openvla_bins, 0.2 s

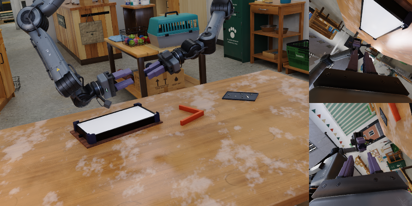R -103 -106 1436, 88 -38 29, 9 72 68, 42. L -23 -120 1455, -85 50 -18, 49 61 -62, 19. Base. Camera 583, -10 -93 -35

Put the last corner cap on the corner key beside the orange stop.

119 132 126 128 128 128 113 128 137 126 149 132 110 43 128 128 128
